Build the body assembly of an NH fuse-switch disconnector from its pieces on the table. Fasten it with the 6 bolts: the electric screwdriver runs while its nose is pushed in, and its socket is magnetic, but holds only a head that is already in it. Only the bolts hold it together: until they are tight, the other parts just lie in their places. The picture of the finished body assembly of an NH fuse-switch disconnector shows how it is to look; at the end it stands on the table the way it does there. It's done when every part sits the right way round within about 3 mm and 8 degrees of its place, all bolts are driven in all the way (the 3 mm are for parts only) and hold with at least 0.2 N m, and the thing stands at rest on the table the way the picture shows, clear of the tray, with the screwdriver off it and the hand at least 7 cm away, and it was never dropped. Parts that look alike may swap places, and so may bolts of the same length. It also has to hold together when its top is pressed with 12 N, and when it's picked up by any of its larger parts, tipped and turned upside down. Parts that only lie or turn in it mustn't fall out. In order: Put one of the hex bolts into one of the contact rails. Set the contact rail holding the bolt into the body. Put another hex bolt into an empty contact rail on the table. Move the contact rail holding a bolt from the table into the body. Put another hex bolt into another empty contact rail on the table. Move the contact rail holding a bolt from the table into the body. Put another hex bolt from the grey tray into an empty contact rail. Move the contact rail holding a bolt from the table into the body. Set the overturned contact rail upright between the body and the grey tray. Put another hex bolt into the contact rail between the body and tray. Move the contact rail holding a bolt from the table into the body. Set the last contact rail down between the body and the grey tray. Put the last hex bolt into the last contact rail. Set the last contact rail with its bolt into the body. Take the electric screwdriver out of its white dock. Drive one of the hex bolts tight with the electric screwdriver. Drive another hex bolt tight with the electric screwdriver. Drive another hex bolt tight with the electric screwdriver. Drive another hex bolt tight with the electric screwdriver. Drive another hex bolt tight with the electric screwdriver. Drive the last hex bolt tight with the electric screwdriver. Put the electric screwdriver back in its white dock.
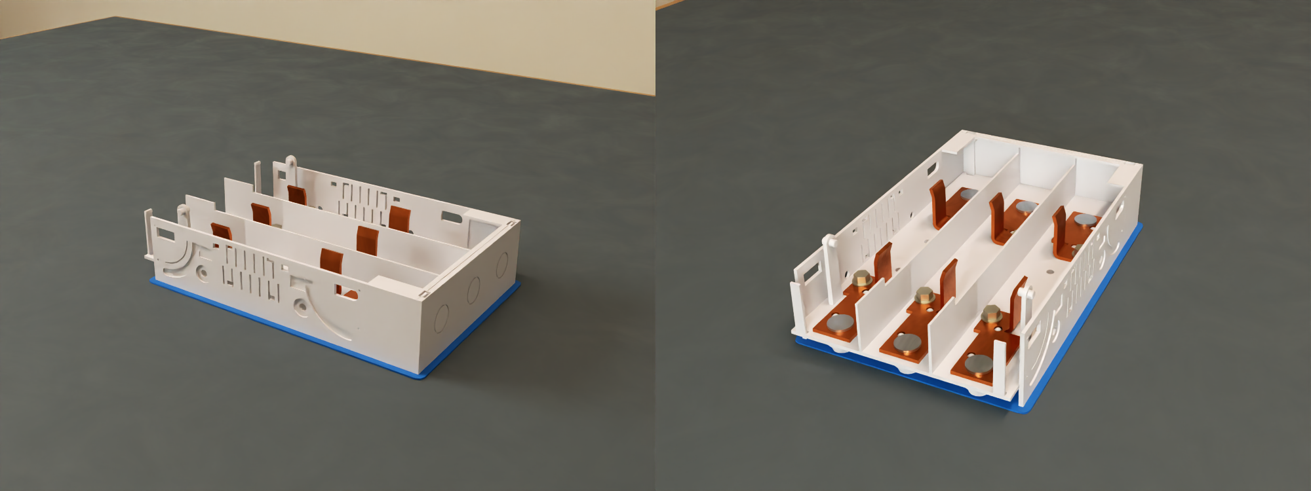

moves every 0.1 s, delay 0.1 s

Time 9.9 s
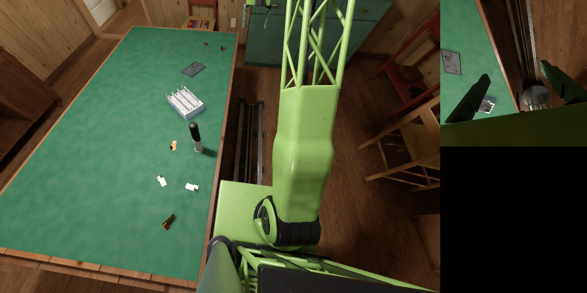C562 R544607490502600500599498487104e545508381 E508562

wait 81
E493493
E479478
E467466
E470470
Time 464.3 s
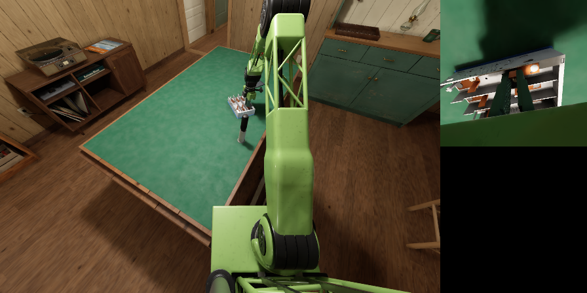C554 R547690479501600499532499405013e546537408 E500554

hold
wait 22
R500501500500500500515
R500501500500500500507
R500500500
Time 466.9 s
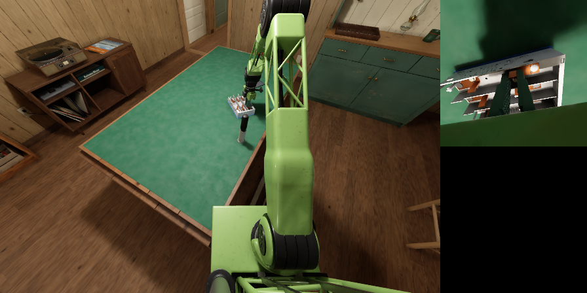C554 R547690479501600499532499405025e546537408 E500554

hold
hold
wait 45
R500499500
R500496500
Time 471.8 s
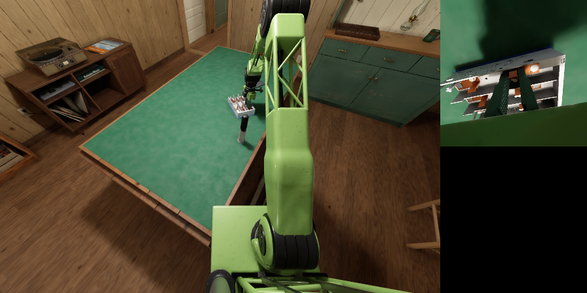C554 R547690479501600499532499405020e546537408 E500554

R500491500
R499482499
R499475497500500500503
R498471491500499500500
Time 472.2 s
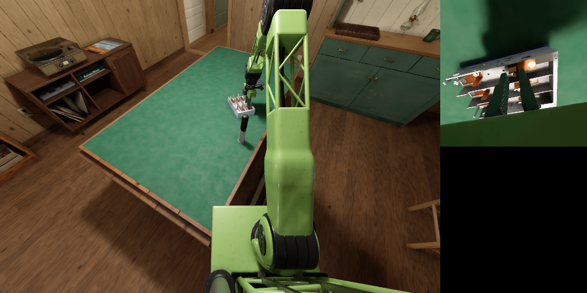C554 R547682479501600499532499405020e546532404 E500554

R497471484500498500508
R495469477500498500500
R494469471500498500507
R492469464500497500500
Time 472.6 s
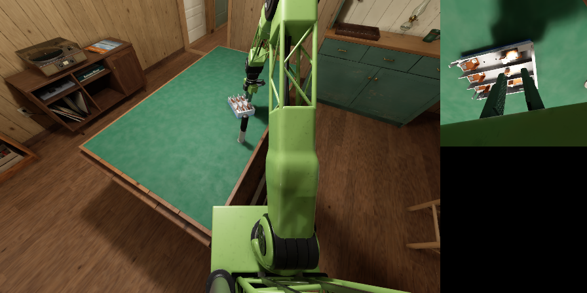C554 R545669469501600500535500406034e545519394 E500554

R491467459499497500507
R490466457499497500500
R490466457500497500507
R491467457500497500500
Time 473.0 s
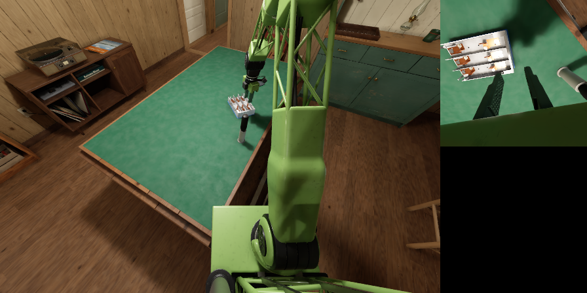C554 R541654450501600500540500408049e542502377 E500554

R493468458499497500506
R493471458499497500500
R492475457499497500500
R492482457499496500500
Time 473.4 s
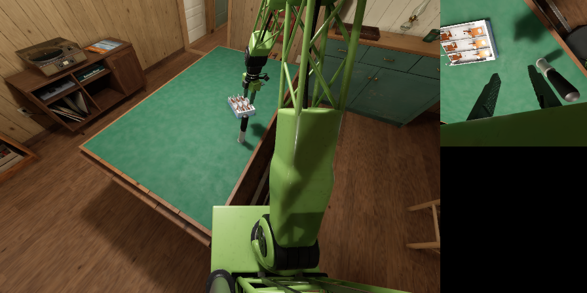C554 R537641431501600500544500410055e540488359 E500554

R492490458499496500500
R491496458499497500500
R490499459499497500500
R492499465500497500504
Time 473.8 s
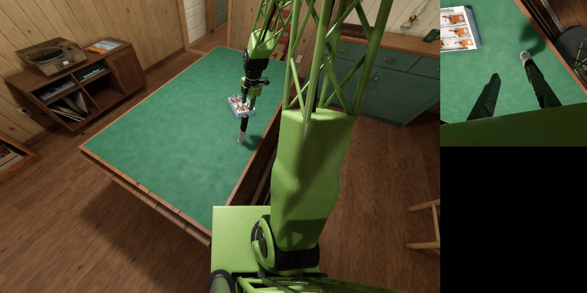C554 R533639412501600500549499413055e538481347 E500554

R494499471
R496500480499499500500
R498501490
R499500497
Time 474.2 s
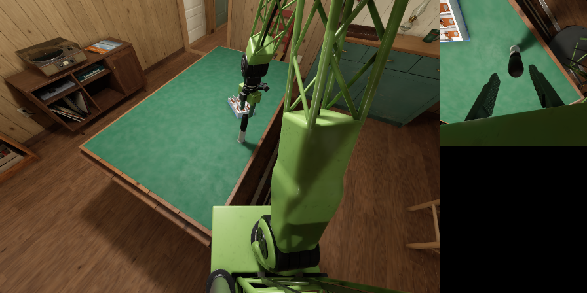C554 R531639403501600500551499414059e537478341 E500554

R500500499500500500497
R500500500
hold
hold
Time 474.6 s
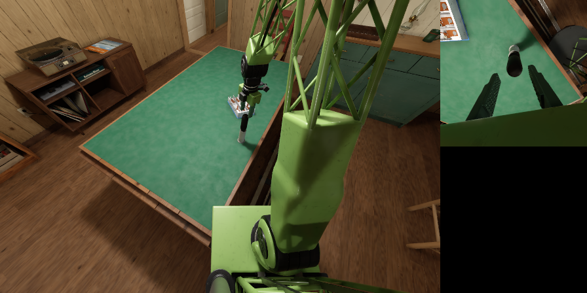C554 R531638403501600500551499414056e537478341 E500554

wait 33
R500503499500500500494
R500509497
R500517497
R500524499
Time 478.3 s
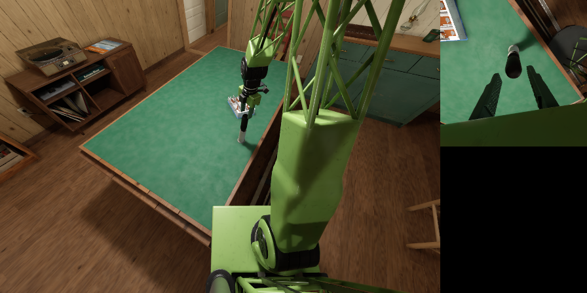C554 R531642402501600500551499414049e536480344 E500554

R500529501
R500532501
R500529500
R500522501
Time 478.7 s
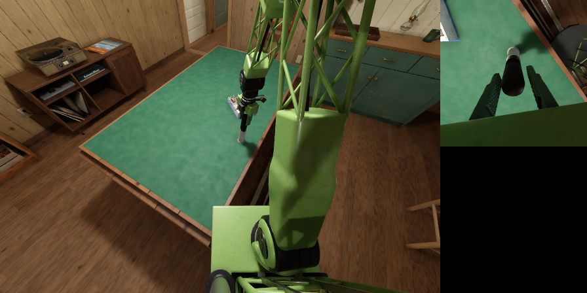C554 R531656402501600500551499414050e535487356 E500554

R500513501
R500506500
hold
hold
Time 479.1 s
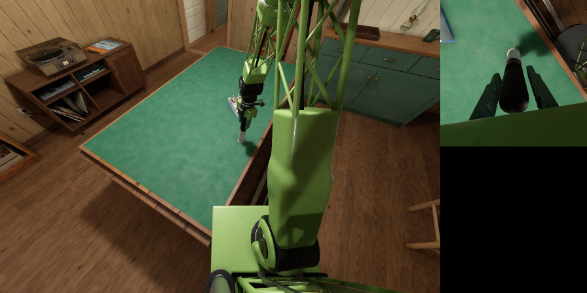C554 R531659402501600500551499414050e535489360 E500554

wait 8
R500500500500500500460
R500500500500500500460
R500500500500500500460
R500500500500500500463
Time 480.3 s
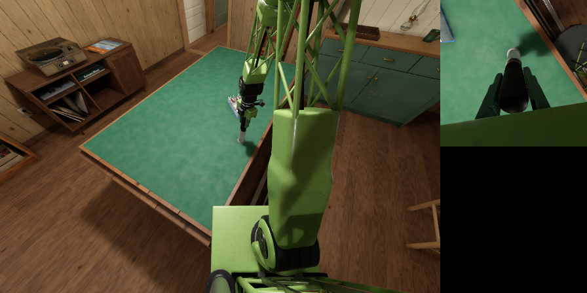C554 R531659402501600500551499414037e535489360 E500554

hold
hold
hold
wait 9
R500497500
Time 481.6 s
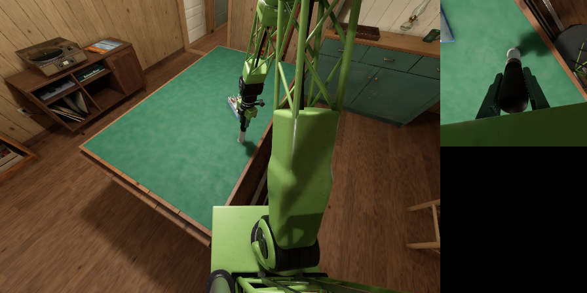C554 R531659402501600500551499414037e535489360 E500554

R500491500
R500481500
R499470500
R499465500
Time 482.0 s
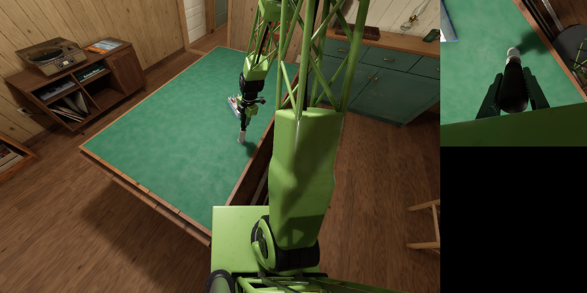C554 R531652402501600500551499414037e535485352 E500554

R499465500
R500466500
R500465499
R499466498
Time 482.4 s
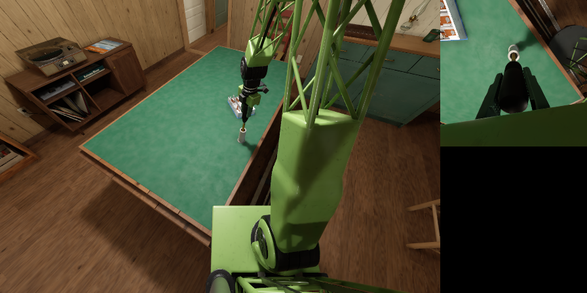C554 R531636402501600500551499414037e537477339 E500554

R499472499
R500481500
R500491500
hold
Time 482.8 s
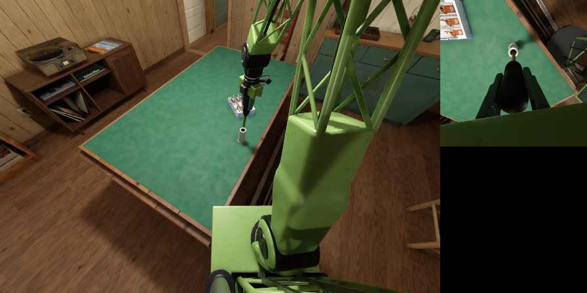C554 R530628402501600500551499414037e537474331 E500554

hold
hold
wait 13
R501499503
R501499507
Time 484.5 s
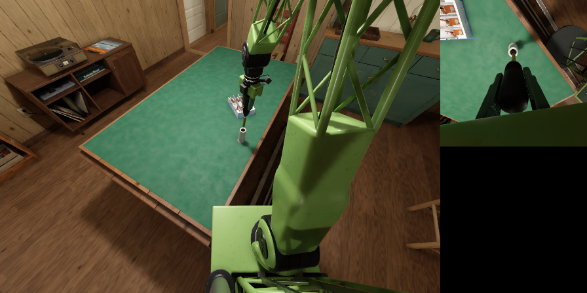C554 R530628402501600500551499414037e538474332 E500554

R501500516
R502500526
R503501535
R503500543
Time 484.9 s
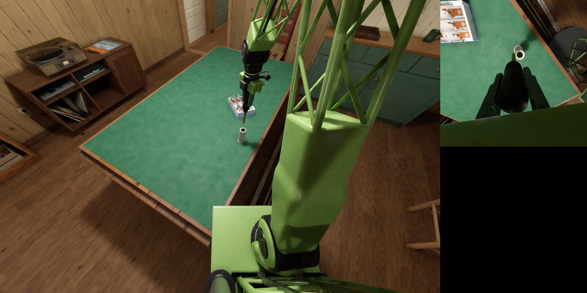C554 R531628413501600499551499414037e538477339 E500554

R503498547
R505498547
R505499546
R505500547
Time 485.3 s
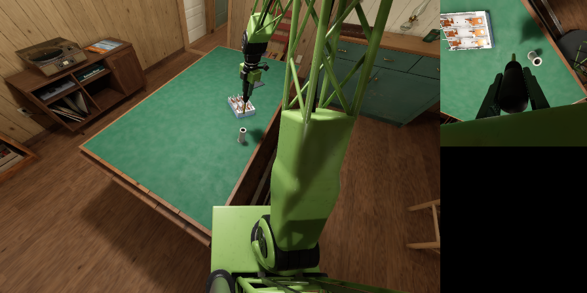C554 R533628434501600499551499414037e539484352 E500554

R504503548
R502509547
R501515547
R501518548
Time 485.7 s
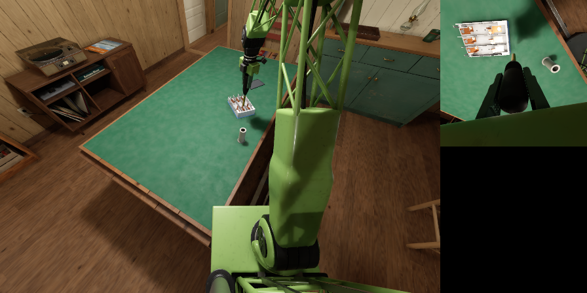C554 R535632455502600499551499414037e539495368 E500554

R501520544
R500519538
R501515529
R501510519
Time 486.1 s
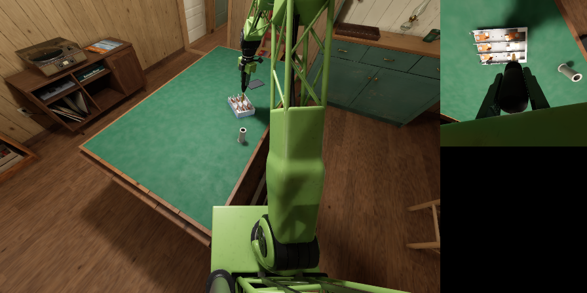C554 R536640472502600499550499414037e539507382 E500554

R501505510
R500500504
hold
hold
hold
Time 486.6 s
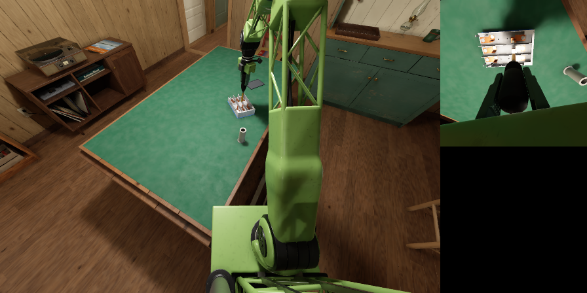C554 R536642475502600500551499414037e539509384 E500554

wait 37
R500502500
R500514501
R499524501
R500522501
